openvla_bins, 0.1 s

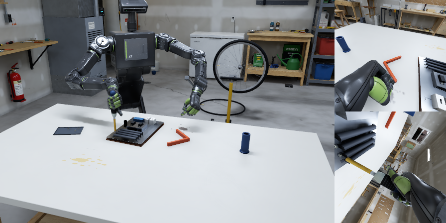R -307 -13 1504, -46 54 -70, 89 21 -41, 0, tips 65 96 78, 21 30 71, 5 29 61, -11 28 56, -27 37 70. L 88 15 1677, -63 75 20, -25 -44 86, 0, tips 21 -44 80, 17 -47 124, 6 -44 74, -10 -40 66, -22 -38 60. Base. Camera 1476, 0 -93 -36

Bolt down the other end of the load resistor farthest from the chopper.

131 123 129 127 131 130 1 128 128 128 128 128 128 128 128 128 128 128 128 128 128 128 128 128 128 128 128 128 0 128 128 128 128 128 128 128 128 128 128 128 128 128 128 128 128 128 128
